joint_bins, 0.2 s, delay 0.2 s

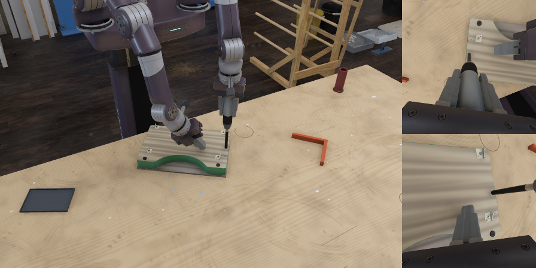R joints -12 65 42 55 75 36 -28, 456 20 74, -1 57 -82, 50 71 49, 0. L joints -12 47 21 85 -1 28 152, 479 106 201, -3 1 -100, -64 -77 1, 32. Torso joints 852. Base. Camera 1332 -429 899, -70 36 -62, 46 89 -1

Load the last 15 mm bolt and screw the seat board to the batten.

128 128 128 128 128 128 128 0 128 128 128 128 128 128 128 60 128 128 128 128
